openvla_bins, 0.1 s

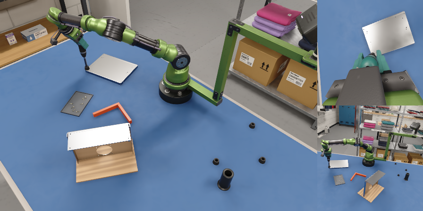R -382 -308 1320, 27 34 90, 80 44 -41, 37. Camera 913, 1 -69 -72

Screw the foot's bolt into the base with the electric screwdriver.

128 128 128 128 137 137 73
